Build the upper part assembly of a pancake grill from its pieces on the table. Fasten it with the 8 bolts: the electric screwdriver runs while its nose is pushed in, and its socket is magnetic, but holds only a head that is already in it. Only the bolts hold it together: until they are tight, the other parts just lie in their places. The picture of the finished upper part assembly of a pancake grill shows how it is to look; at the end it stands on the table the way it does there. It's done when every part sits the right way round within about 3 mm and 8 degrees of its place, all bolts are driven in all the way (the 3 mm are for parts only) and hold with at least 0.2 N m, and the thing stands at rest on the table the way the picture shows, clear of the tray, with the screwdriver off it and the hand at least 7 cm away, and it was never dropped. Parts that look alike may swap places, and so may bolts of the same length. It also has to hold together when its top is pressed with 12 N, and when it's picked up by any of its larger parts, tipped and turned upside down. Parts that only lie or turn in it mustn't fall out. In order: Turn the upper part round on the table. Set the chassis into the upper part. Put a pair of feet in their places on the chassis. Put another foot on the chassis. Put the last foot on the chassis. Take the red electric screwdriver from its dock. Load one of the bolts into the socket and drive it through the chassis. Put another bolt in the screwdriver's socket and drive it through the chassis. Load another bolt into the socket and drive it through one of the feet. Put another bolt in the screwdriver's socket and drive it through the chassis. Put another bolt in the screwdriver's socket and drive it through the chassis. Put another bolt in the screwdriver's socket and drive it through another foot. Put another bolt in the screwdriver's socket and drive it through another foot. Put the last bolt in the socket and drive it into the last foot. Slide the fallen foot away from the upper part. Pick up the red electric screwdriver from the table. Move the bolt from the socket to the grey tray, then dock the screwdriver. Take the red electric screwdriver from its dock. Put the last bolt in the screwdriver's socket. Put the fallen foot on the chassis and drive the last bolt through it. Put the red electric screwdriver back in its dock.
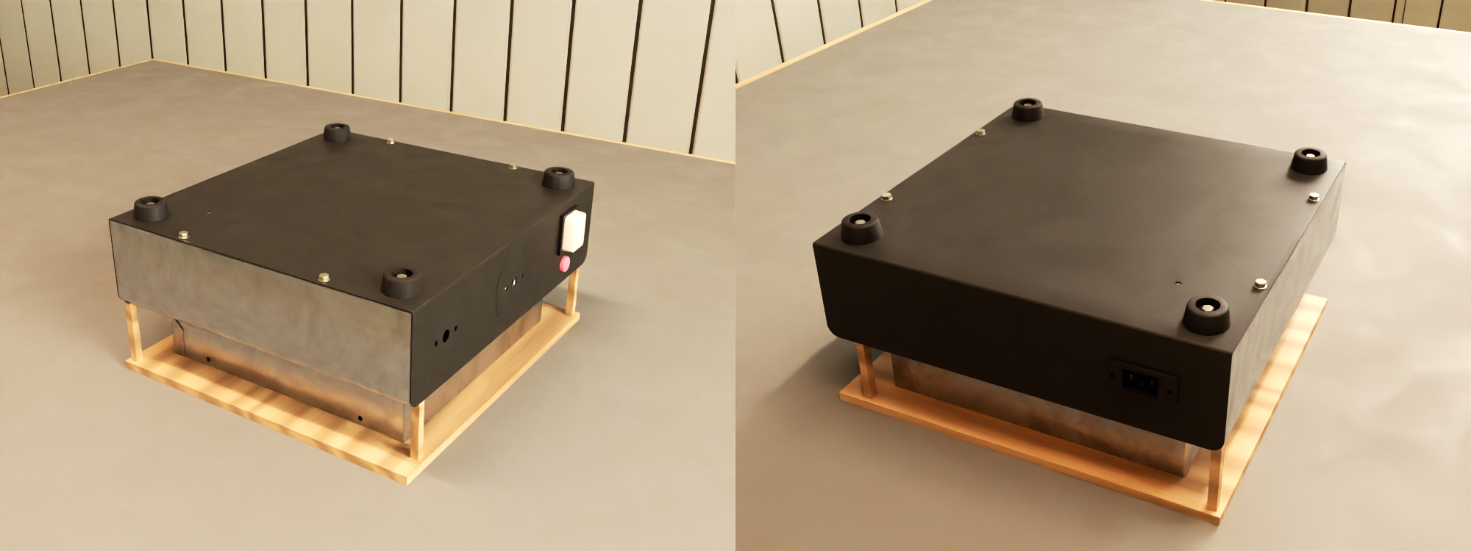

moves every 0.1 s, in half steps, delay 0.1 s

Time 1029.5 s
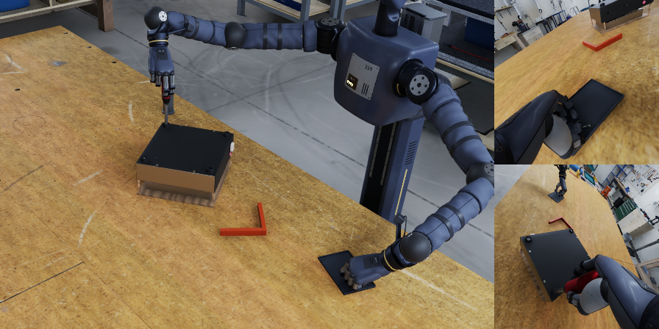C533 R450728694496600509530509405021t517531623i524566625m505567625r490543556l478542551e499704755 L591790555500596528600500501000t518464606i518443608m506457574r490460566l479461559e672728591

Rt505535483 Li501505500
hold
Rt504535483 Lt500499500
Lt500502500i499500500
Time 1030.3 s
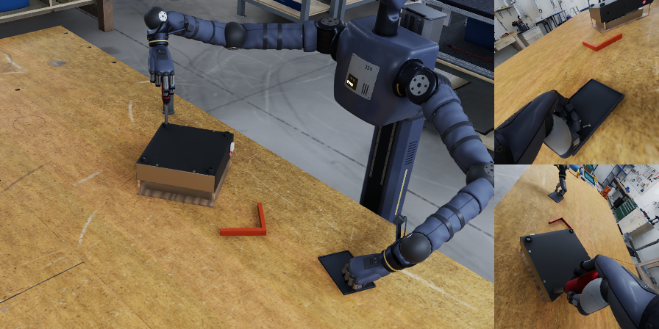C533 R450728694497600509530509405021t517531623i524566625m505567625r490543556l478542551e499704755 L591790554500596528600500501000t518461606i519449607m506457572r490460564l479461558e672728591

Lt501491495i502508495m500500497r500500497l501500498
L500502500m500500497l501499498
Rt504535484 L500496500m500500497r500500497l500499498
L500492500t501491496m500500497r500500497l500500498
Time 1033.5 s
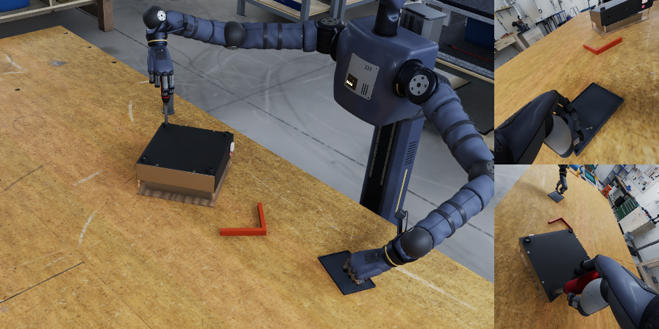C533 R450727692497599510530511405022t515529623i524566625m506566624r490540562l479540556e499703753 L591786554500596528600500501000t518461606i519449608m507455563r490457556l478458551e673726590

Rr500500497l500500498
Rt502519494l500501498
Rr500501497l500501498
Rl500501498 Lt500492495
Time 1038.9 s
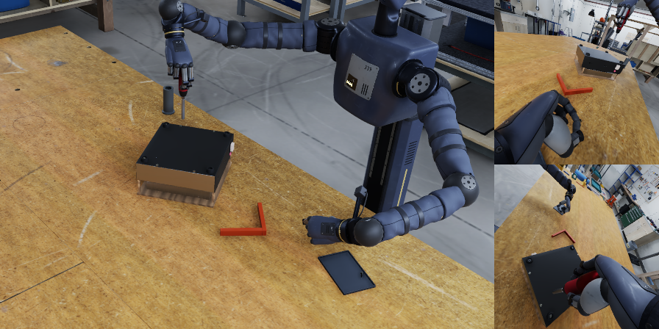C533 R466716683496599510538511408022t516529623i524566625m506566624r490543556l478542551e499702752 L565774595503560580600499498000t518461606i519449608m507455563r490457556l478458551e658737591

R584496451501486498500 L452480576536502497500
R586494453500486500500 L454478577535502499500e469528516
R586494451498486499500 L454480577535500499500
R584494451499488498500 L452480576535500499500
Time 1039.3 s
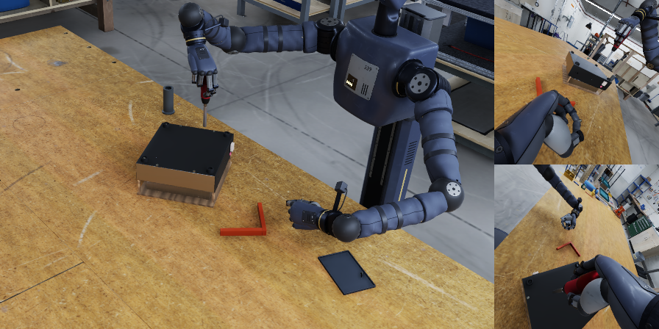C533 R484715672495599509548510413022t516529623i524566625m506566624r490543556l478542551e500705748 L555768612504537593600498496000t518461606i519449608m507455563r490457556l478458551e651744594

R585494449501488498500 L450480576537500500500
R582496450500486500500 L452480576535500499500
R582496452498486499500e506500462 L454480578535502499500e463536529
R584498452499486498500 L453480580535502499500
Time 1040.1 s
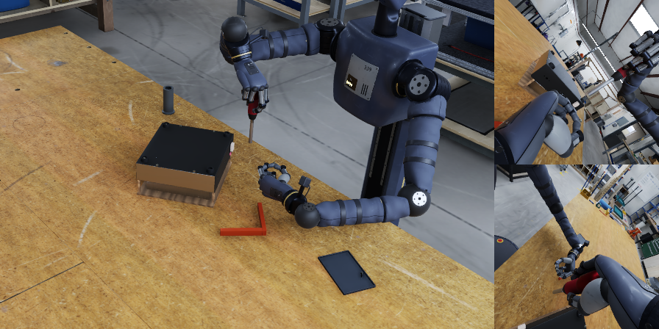C533 R520715651494600508564510424022t516529623i524566625m506566624r490543556l478542551e504707731 L535758644506488599600500494000t518461606i519449608m507455563r490457556l478458551e635760608

R563506468498490499500 L491494518508500500500
R546508477
R527508487500496500500 L499500502
R512506493
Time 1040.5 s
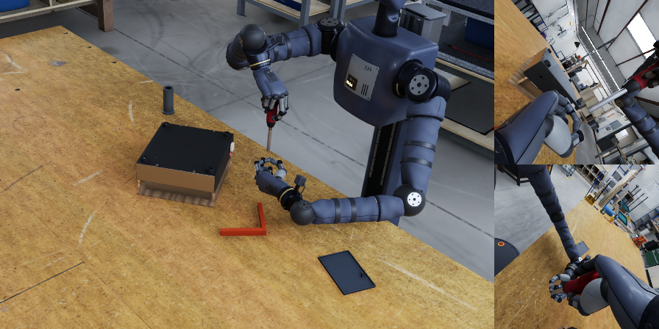C533 R532716644494600507569509428022t516529623i524566625m506566624r490543556l478542551e507708722 L533757647506483598600500494000t518461606i519449608m507455563r490457556l478458551e633762611

R503504497
hold
hold
hold
hold
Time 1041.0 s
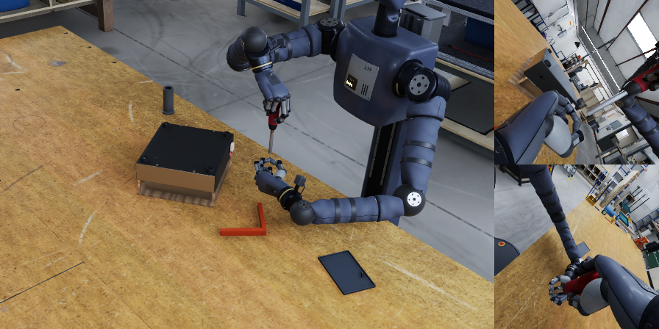C533 R532718644494600507569509429022t516529623i524566625m506566624r490543556l478542551e507708721 L533757647506483598600500494000t518461606i519449608m507455563r490457556l478458551e633762611

hold
hold
hold
R502498501
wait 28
Rt501518494
hold
hold
hold
hold
hold
hold
hold
hold
hold
hold
hold
hold
hold
hold
hold
hold
hold
hold
hold
hold
hold
hold
hold
hold
Lt501486491i503514490
Lt502482488i504517486
Rm500493497 Lt502481487i504518486
Li504519485
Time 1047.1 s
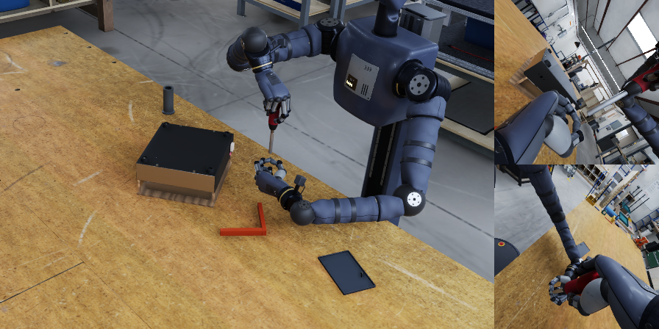C533 R533718644494600507569509429022t516529623i524566625m506566624r490543556l478542551e507708721 L533757647506483598600500494000t518461606i519449608m507455563r490457556l478458551e633762611

hold
hold
Lt503480486
Lt503482488i503515488
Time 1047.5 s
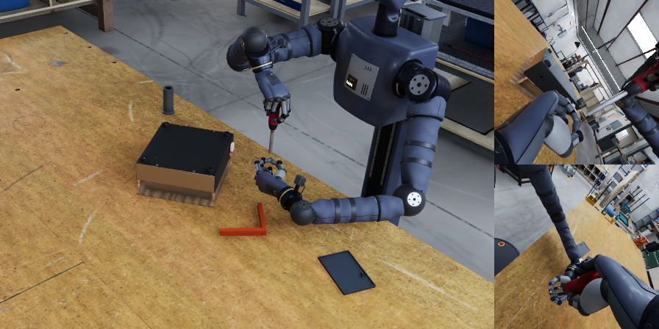C533 R533718644494600507569509429022t516529623i524566625m506566624r490543556l478542551e507708721 L533757647506483598600500494000t517460606i520451607m507455563r490457556l478458551e633762611

hold
Lt503483490i503513490m500500501
Lt503485491i503512491r500500501l500500501
Lm500500502
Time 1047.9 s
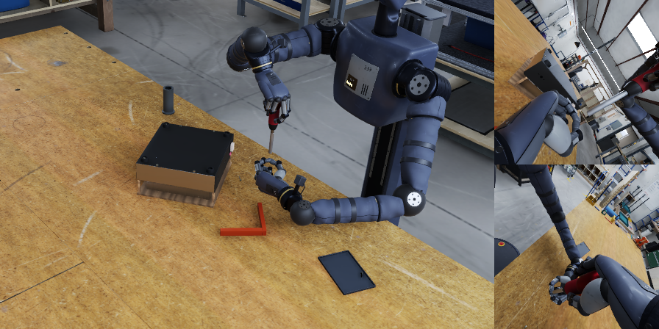C533 R533718644494600507569509429022t516529623i524566625m506566624r490543556l478542551e507708721 L533757647506483598600500494000t517459606i520451607m507455563r490457556l478458551e633762611

Lt502487492i502510492r500500502
Lm500500502l501501501
Lr500501501
Li502511492
Lt502488492
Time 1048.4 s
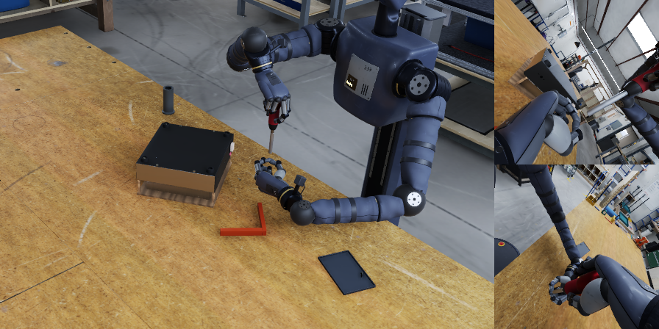C533 R533718644494600507569509429022t516529623i524566625m506566624r490543556l478542551e507708721 L533757647506483598600500494000t517458606i520450608m507455565r490458558l478459553e633762611

hold
Li502510492
Ll500500501
Li502511492
Lt502487492
hold
Lt502488492l501500500
Li502510493
Lr500500501
Lm500501501
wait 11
Ri499491497
hold
hold
hold
hold
hold
hold
hold
hold
hold
Rt502518495
hold
hold
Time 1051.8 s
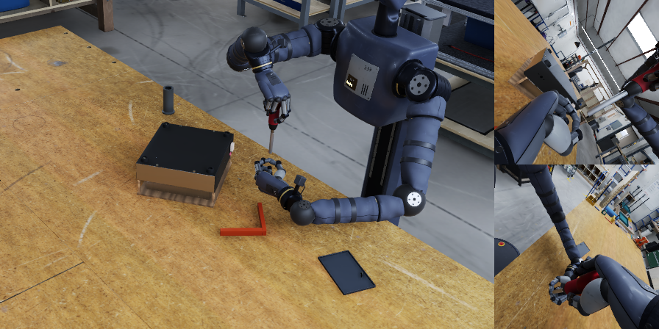C533 R533718644494600507569509429022t516529623i524566625m506566624r490543556l478542551e507708721 L533757647506483598600500494000t517458607i519450608m507456566r490458559l479459553e633762611

hold
hold
hold
hold
hold
hold
Rt501518494
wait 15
Ri498491498
hold
hold
hold
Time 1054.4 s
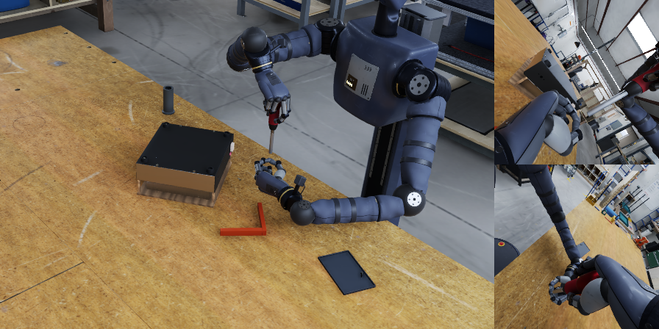C533 R533718644494600507569509429022t516529624i523567625m506566624r490543556l478542551e507708721 L533757647506483598600500494000t517458607i519450608m507456566r490458559l479459553e633762611

hold
hold
hold
hold
hold
hold
hold
Rm500493498
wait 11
R500496500 Lt502489493
R500490500e496484505 Lt502494495i501505495m500500502r500500502l500500502
R500482500e494472507 Lt501502498i500496498m499500505r500501505l500500503
R496472501500502500500e493466509 Lt501507500i499491500r500500504l500501503e501496496
R489466503500504500500 L501500496i499491501m500500502r500499503
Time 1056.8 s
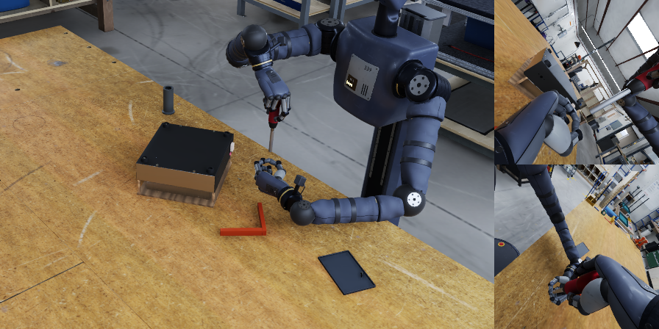C533 R532715644494600507569510429022t516529624i523567625m506566624r490543556l478542551e507705722 L533757647506483598600500494000t517459605i519448606m506457570r490459562l478460556e633762611

R471464509500508500500 L498502485m500500502r500500502l500500502
R450472517500514500500 L498504479m500500502l500500502
R428482522500520500500 L494502476496498499500
R415492524500524500500 L492502475490496497500m500500502r500501501
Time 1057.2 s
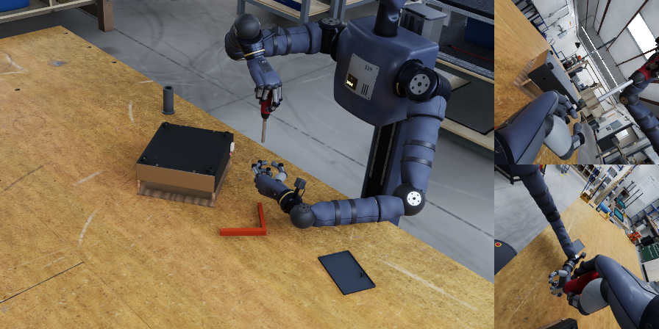C533 R524709646494600508563509423022t516529624i523567625m506566624r490543556l478542551e505700725 L533758643506483598600500494002t518465606i518440608m506457572r490459565l478460558e632761610

R406498526500528500500 L492500483483496495500l501500501
R404500525500528500500 L491498493476494496500
R404500523499528502500e490490535 L489494503470492496500l500501501
R404498523499526502500 L486492513467490493500e511468468
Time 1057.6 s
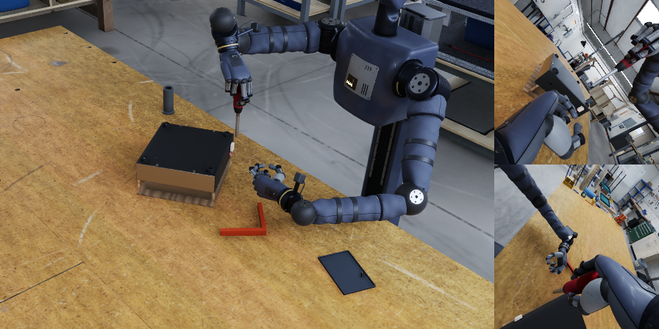C533 R504709651497600509547509412022t516529624i523567625m506566624r490543556l478542551e503700732 L531758641502497600600496498002t518465606i518440608m506457574r490460566l479460559e632758606

R404498525499526502500e493486525 L487492517465490492500
R404500525500528500500 L488494520465490492500e506470462
R409496523499526502500 L485488517464490494500
R420506519501524502500 L488494520465490492500
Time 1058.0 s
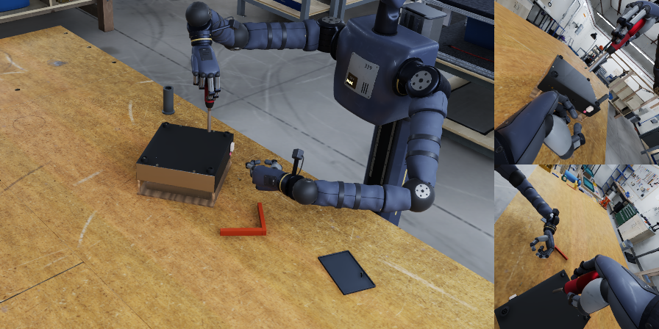C533 R483709656498600509528509404022t516529624i523567625m506566624r490543556l478542551e501697737 L527758644495523597599492507002t518465606i518440608m506457574r490460566l478461560e634749600

R436498514499518502500e499482504 L487488517464490494500
R458500511499512502500 L489492518464490494500e486446469
R479500507499508502500t501518494e499492504 L488492520464490494500
R491500504 L490496520465490492500
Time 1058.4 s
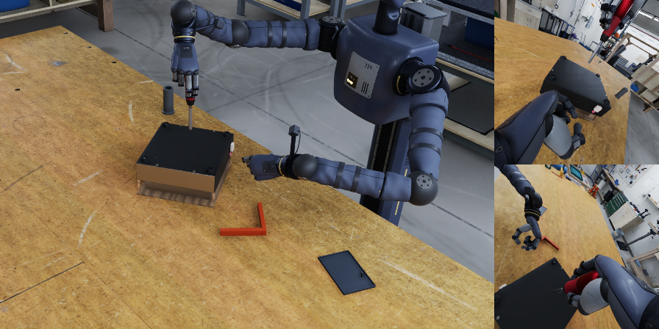C533 R471710659499600509516509402022t516529624i523567625m506566624r490543556l478542551e501695737 L524758648490548587598490517002t518465606i518440608m506457574r490460566l478461560e632739593

L486488519464490494500
L488492522463490492500
R502498501 L484492520463490492500
L482494520465490492500
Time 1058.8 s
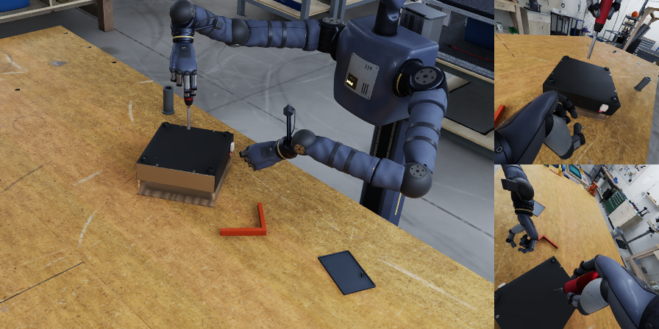C533 R470710659498600509515509402022t516529624i523567625m506566624r490543556l478542551e501694738 L521756651488570571596490526002t518465606i518440608m506457574r490460566l478461560e625731590

L483496522464490494500
Rm500492497 L485494523464490494500
L487494523465490492500
L485496523465490492500
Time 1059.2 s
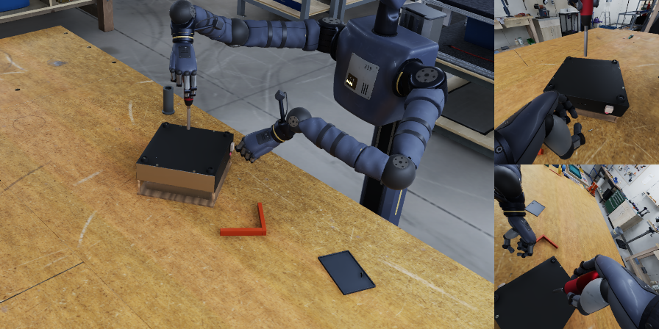C533 R470710659498600509515509402022t516529624i523567625m506566624r490543556l478542551e501694738 L518756655487586549593493536002t518465606i518440608m506457574r490460566l478461560e614726592

L485502523466492495500
L488508520468492495500
L494522515476494496500
L497538510485496496500e474504518
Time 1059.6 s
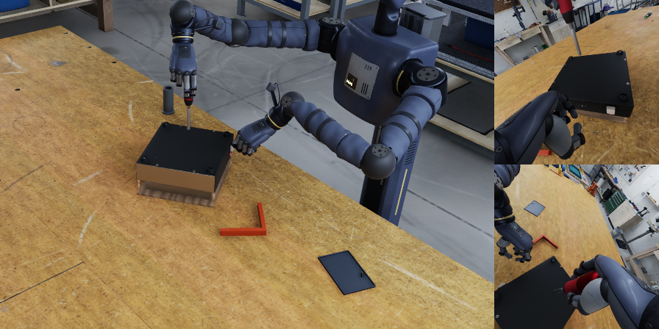C533 R470710659498600509515509402022t516529624i523567625m507566624r490543556l478542551e501694738 L515758658489596527591499542002t518465606i518440608m506457574r490460566l478461560e601723598

L498554506492498498500
L499562504
L499566502
L500566500e508528508
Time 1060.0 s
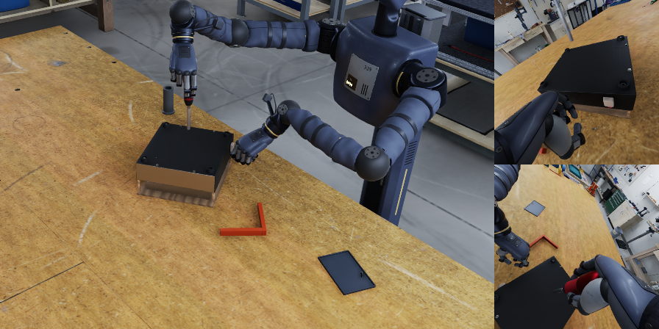C533 R470710659498600509515509402022t516529624i523567625m507566624r490543556l478542551e501695738 L514770659490597522590499544002t518465606i518440608m506457574r490460566l478461560e598726601

L500558500
L502548499
L502534501
L502522499
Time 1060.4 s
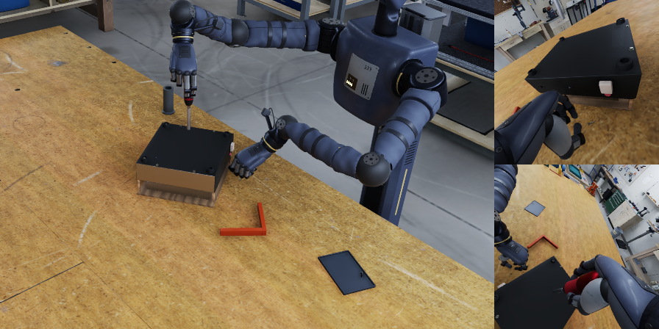C533 R470710659498600509515509402022t516529624i523567625m507566624r490543556l478542551e501694738 L515781659490597522590499543002t518465606i518440608m506457574r490460566l478461560e600732602

hold
Rm499492497 L502502501
hold
hold
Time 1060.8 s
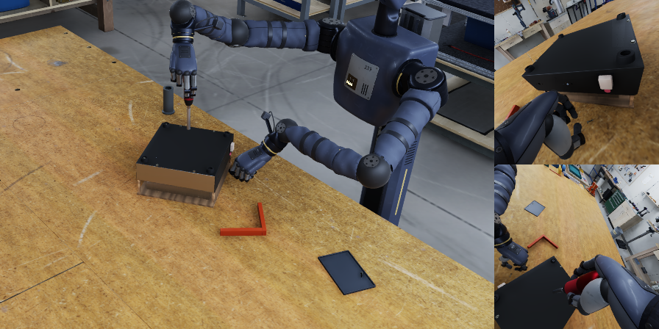C533 R470710659498600509515509402022t516529624i523567625m506566624r490543556l478542551e501695738 L515783659490597522590500543002t518465606i518440608m506457574r490460566l478461560e601734603

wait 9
Rt500518494
hold
hold
Rt501518494
